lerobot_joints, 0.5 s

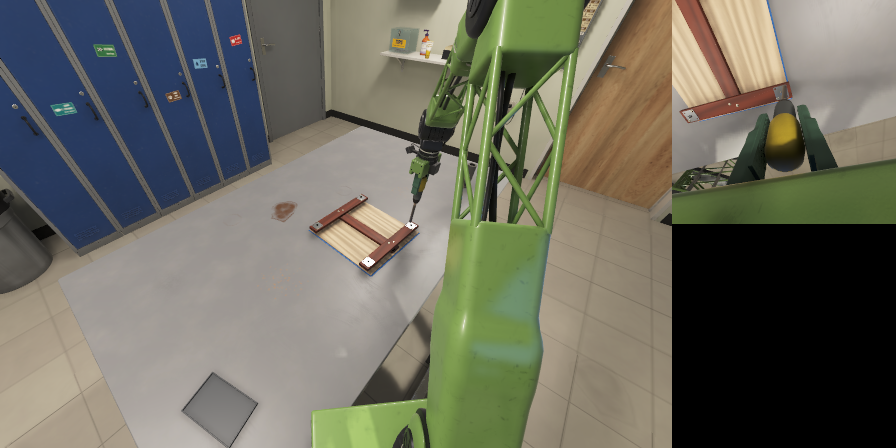R joints 14 34 106 2 39 -55, 796 -177 185, 2 2 -100, 64 -77 0, 34. Torso joints 580. Base. Head -5 42. Camera 23 187 748, 74 -7 -67, -9 -100 0
{"j1.pos": 14.1, "j2.pos": 33.7, "j3.pos": 106.1, "j4.pos": 2.2, "j5.pos": 39.2, "j6.pos": -55.3, "grip.pos": 33, "t1.pos": 580.0, "forward.pos": 0.0, "left.pos": 0.0, "turn_left.pos": 0.0, "pan.pos": -5.1, "tilt.pos": 42.0}

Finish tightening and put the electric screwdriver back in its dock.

{"j1.pos": 14.1, "j2.pos": 33.8, "j3.pos": 106.1, "j4.pos": 2.2, "j5.pos": 39.1, "j6.pos": -55.3, "grip.pos": 21, "t1.pos": 580.1, "forward.pos": 0.0, "left.pos": 0.0, "turn_left.pos": 0.0, "pan.pos": -4.9, "tilt.pos": 42.1}
